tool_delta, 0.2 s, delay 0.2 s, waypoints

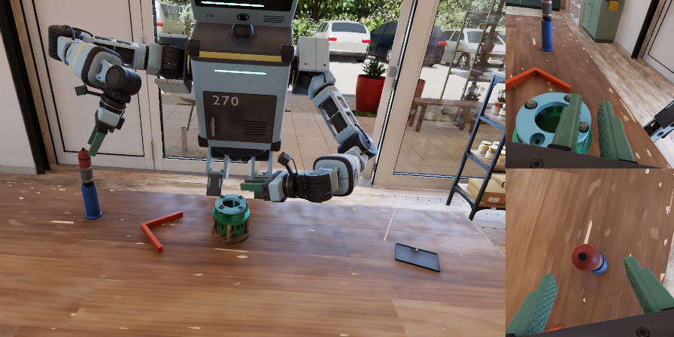R -437 379 873, -45 87 -20, -40 0 91, 72. L 9 457 828, -88 26 40, 43 5 90, 19. Base. Camera 609, 2 44 90, 100 -5 0

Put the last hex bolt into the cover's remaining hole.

R500500500499500500500 L487516440492482548500 B500500500
